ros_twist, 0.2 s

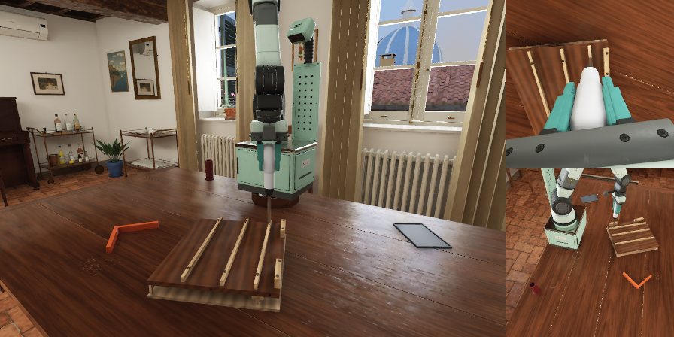R 301 153 229, -3 -1 -100, -52 85 1, 34. Camera 928 534 406, -80 -55 -24, -57 82 -1

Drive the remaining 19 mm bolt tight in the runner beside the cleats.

twist: {linear: {x: -0.003, y: 0.001, z: -0.004}, angular: {x: 0.00, y: 0.00, z: 0.00}}
gripper: {position: 0.000}
